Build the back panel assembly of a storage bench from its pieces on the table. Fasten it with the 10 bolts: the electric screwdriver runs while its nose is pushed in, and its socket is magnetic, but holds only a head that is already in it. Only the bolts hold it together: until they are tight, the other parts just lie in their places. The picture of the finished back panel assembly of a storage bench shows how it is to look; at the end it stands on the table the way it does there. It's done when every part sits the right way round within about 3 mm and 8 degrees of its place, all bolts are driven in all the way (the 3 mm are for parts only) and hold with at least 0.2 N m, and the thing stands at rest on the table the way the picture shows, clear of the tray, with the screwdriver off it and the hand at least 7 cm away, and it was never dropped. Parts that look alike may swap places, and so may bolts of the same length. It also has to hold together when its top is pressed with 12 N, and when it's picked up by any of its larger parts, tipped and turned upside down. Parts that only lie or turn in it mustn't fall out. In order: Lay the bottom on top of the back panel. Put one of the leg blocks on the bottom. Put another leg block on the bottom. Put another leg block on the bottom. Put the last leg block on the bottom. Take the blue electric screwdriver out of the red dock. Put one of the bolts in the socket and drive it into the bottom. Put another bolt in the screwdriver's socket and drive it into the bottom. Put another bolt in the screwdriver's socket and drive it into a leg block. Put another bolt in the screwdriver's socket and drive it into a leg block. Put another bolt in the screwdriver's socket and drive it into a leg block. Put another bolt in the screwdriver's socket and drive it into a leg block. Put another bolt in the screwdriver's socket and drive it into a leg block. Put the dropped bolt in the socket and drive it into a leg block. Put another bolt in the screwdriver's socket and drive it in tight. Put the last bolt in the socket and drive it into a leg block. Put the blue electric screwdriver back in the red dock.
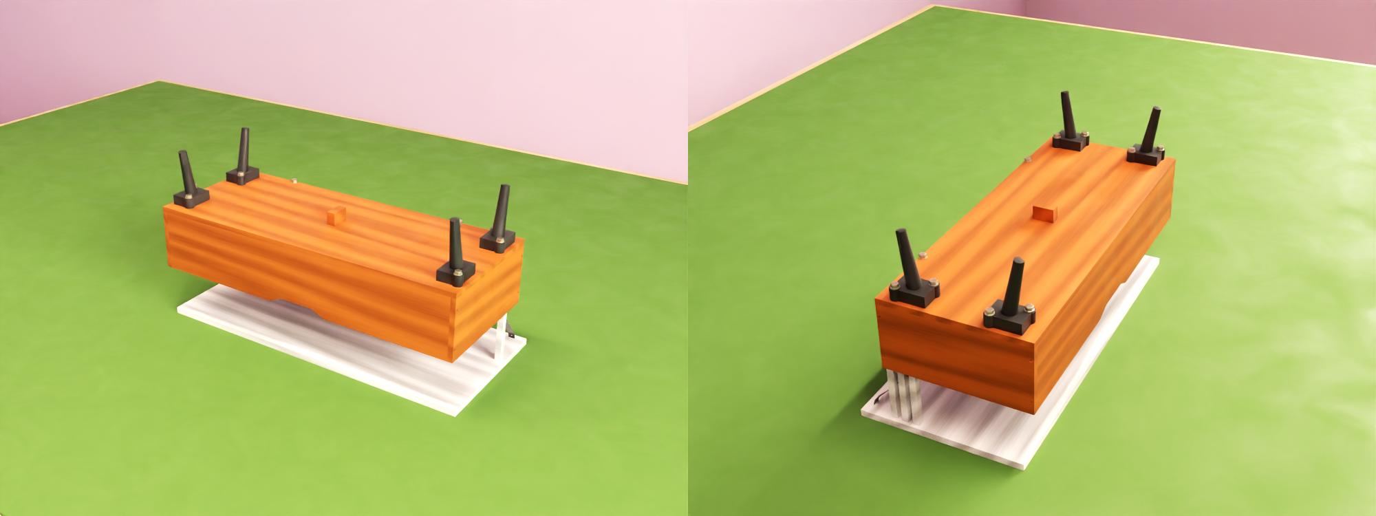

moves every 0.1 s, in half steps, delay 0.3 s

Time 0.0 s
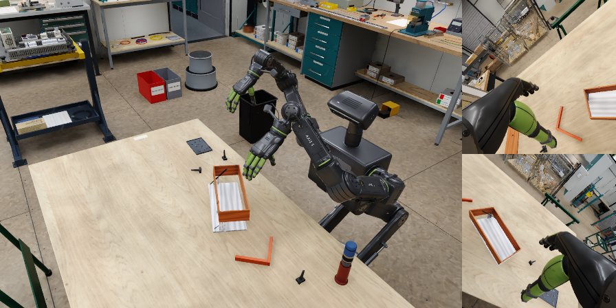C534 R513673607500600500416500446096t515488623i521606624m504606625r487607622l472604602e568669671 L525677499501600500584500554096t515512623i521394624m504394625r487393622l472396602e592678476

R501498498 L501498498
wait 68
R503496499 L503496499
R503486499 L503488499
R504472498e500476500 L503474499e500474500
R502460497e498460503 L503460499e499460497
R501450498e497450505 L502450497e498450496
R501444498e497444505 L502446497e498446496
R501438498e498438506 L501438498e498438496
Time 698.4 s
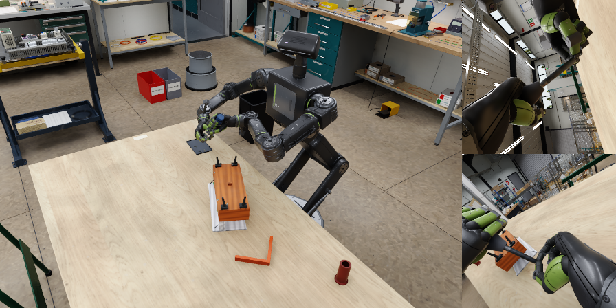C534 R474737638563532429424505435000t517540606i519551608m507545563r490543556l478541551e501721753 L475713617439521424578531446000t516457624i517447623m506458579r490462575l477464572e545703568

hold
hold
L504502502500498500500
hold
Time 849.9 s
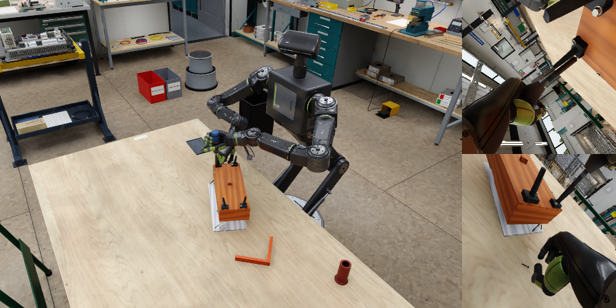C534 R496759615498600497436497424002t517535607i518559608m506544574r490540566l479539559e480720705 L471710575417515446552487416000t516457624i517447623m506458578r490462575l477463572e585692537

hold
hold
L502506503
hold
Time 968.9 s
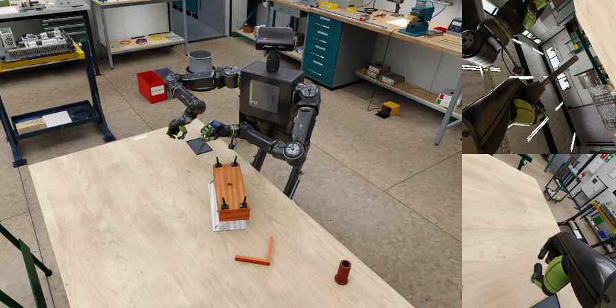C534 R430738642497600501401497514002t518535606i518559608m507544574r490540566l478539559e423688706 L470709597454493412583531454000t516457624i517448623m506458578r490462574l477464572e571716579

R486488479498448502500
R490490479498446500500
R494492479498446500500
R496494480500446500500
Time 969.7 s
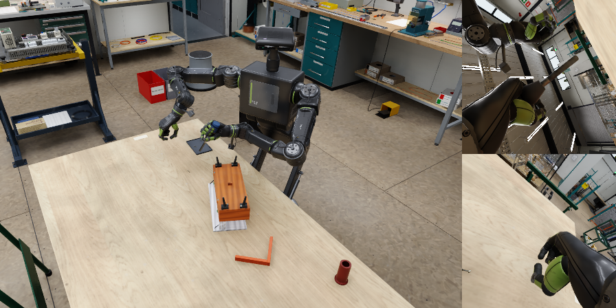C534 R423734632497600499416497445002t518535606i518559608m507544574r490540566l478539559e425684719 L470709597454493412583531454000t516457624i517448623m506458578r490462574l477464572e572716579

R504502483500446500500
R507502485500446498500
R506502483500444498500
R507502485498446500500e497494494
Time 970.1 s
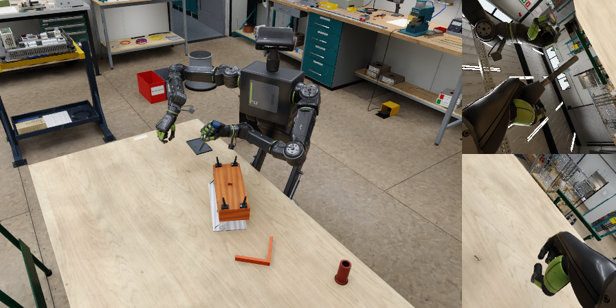C534 R422734627498600498446497416002t518535606i518559608m507544574r490540566l478539559e426682725 L470709597454493412583531454000t516457624i517448623m506458578r490462574l477464572e572716579

R507502485498446500500
R507502485500446500500
R511504485500446500500
R511504485498446500500
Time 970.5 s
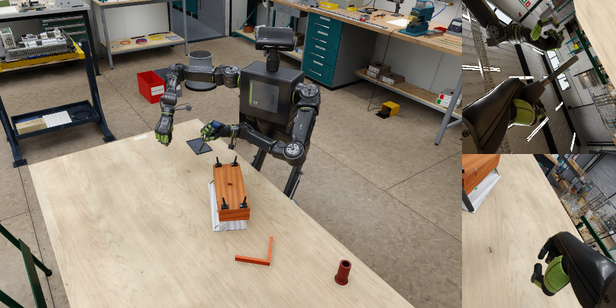C534 R423736624500600497485497401002t518535606i518559608m507544574r490540566l478539559e426682725 L470709597454493412583531454000t516457624i517448623m506458578r490462574l477464572e572716579

R511504487498444500500
R511506487500444500500
R513506485500446502500
R513508487500446502500
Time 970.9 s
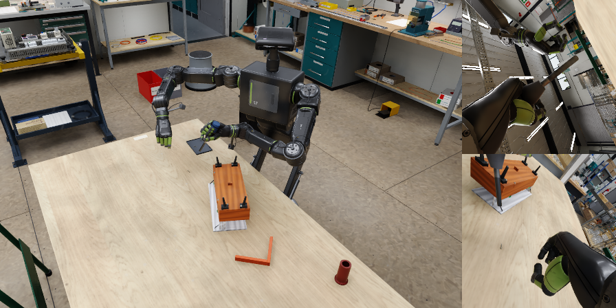C534 R424737620501600497526497404002t518535606i518559608m507544574r490540566l478539559e425683720 L470709597454493412583531454000t516457624i517448623m506458578r490462574l477464572e572716579

R515508488500444500500
R515508488500446500500e498510442
R515508488498446500500
R515508488500446500500
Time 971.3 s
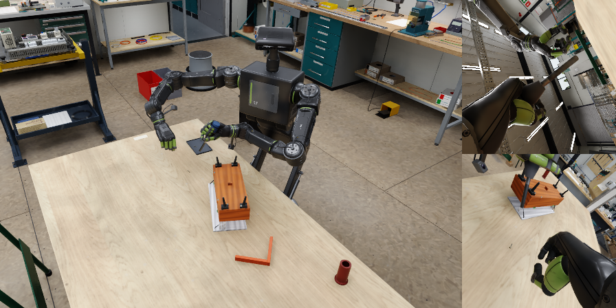C534 R427739617502600498564497423002t518535606i518559608m507544574r490540566l478539559e423687709 L470709597454493412583531454000t516457624i517448623m506458578r490462574l477464572e572716579

R515508488500446502500
R517510488500446502500
R517510490500448500500
R519510492500446500500e515500434
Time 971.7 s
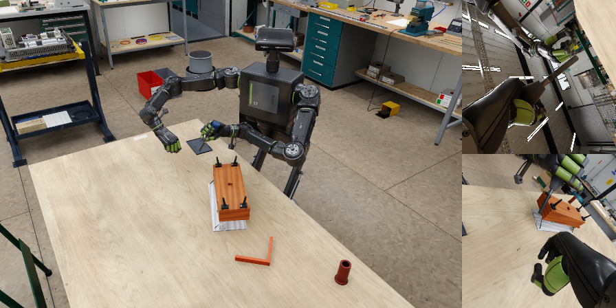C534 R430741614504600498590496456002t518535606i518559608m507544574r490540566l478539559e423689696 L470709597454493412583531454000t516457624i517448623m506458578r490462574l477464572e571716579

R521510494500446502500
R523512494500448502500
R525516493500448502500
R527516493502448500500
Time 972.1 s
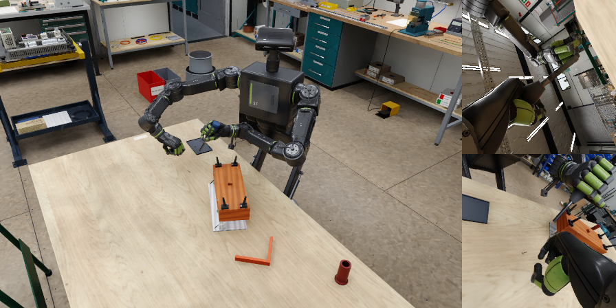C534 R434745612504600500600496501002t518535606i518559608m507544574r490540566l478539559e427691679 L470709597454493412583531454000t516457624i517448623m506458578r490462574l477464572e571716579

R530518497502448500500
R534522501500450502500
R537524504500454502500e517504470
R541528508500462500500
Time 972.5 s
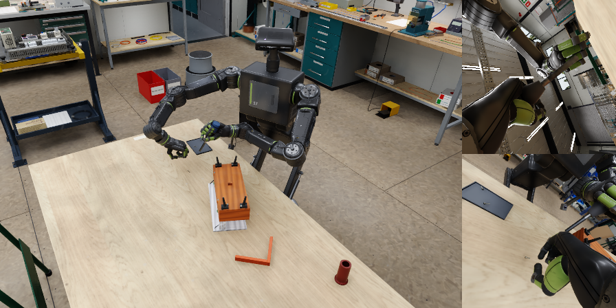C534 R439748610504600502593496536002t518535606i518559608m507544574r490540566l478539559e431692670 L470709597454493412583531454000t516457624i517448623m506458578r490462574l477464572e571716579

R537528510500472500500
R527524511500486500500
R515518509
R507508505
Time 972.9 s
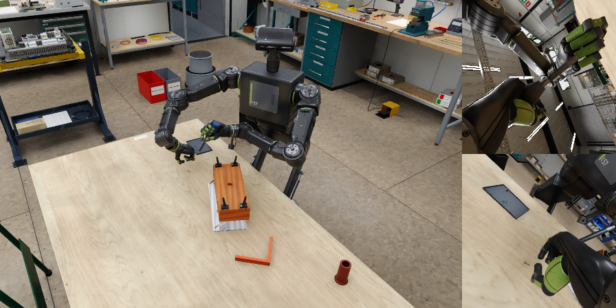C534 R447755612503600503577496564002t518535606i518559608m507544574r490540566l478539559e434694664 L470709597454493412583531454000t516457624i517448623m506458578r490462574l477464572e571716579

R504500502500500500500
hold
hold
hold
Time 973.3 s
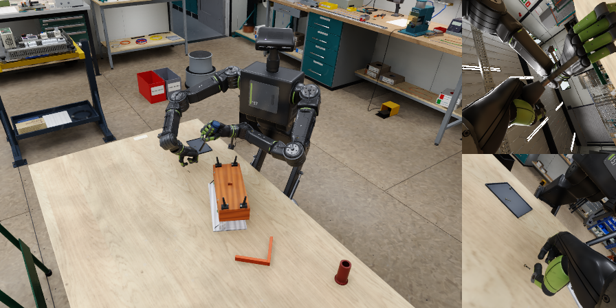C534 R449758613503600503575496566002t518535606i518559608m507544574r490540566l478539559e435696664 L470709597454493412583531454000t516457624i517448623m506458578r490462574l477464572e571716579

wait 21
Lt501486494
hold
hold
Lt502486495
hold
hold
hold
hold
hold
hold
hold
hold
hold
hold
hold
hold
hold
R502500502
R502514500
R502528500
R502536500
R502536500498500502500
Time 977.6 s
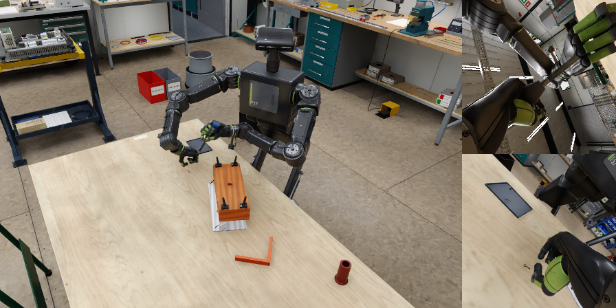C534 R449758613503600503575496566002t518535606i518559608m507544574r490540566l478539559e435696664 L470709597454493412583531454000t515457624i517448623m506458578r490462574l477464572e571716579

R502530502
R502520502
R502508502
hold
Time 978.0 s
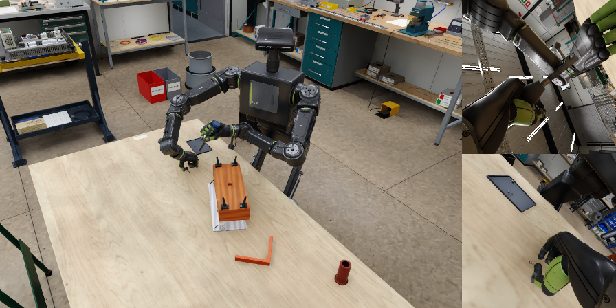C534 R449766613503600503575496566002t518535606i518559608m507544574r490540566l478539559e437700663 L470709597454493412583531454000t515457624i517448623m506458578r490462574l477464572e571716579

hold
hold
R502498500
hold
